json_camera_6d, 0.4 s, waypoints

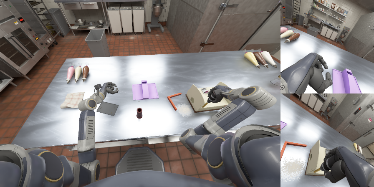R 442 30 577, 3 54 84, 24 -82 52, 25, tips 6 28 123, 25 66 124, 7 71 125, -10 43 56, -22 42 51. L -161 -41 665, 75 -5 66, 50 70 -52, 4, tips 18 -33 107, 18 -60 108, 7 -43 74, -10 -40 66, -21 -39 59. Base. Camera 674, 0 -59 -80
{"right": {"position": [0.442, 0.030, 0.577], "rotation": [-0.969, -0.192, 0.153, 0.244, -0.821, 0.516], "gripper": 0.025, "thumb": [0.006, 0.028, 0.123], "index": [0.025, 0.066, 0.124], "middle": [0.007, 0.071, 0.125], "ring": [-0.010, 0.043, 0.056], "little": [-0.022, 0.042, 0.051]}, "left": {"position": [-0.161, -0.041, 0.665], "rotation": [0.432, -0.716, -0.549, 0.496, 0.697, -0.518], "gripper": 0.004, "thumb": [0.018, -0.033, 0.107], "index": [0.018, -0.060, 0.108], "middle": [0.007, -0.043, 0.074], "ring": [-0.010, -0.040, 0.066], "little": [-0.021, -0.039, 0.059]}, "base": [0.000, 0.000, 0.000]}

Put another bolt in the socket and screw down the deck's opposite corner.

{"right": {"position": [0.445, 0.037, 0.581], "rotation": [-0.965, -0.210, 0.158, 0.262, -0.813, 0.520], "gripper": 0.010, "thumb": [0.019, 0.058, 0.112], "index": [0.022, 0.055, 0.121], "middle": [0.006, 0.055, 0.120], "ring": [-0.011, 0.043, 0.056], "little": [-0.021, 0.042, 0.051]}, "left": {"position": [-0.160, -0.041, 0.664], "rotation": [0.433, -0.715, -0.549, 0.497, 0.697, -0.517], "gripper": 0.004, "thumb": [0.018, -0.034, 0.107], "index": [0.018, -0.060, 0.108], "middle": [0.007, -0.044, 0.075], "ring": [-0.010, -0.040, 0.065], "little": [-0.021, -0.039, 0.059]}, "base": [0.000, 0.000, 0.000]}
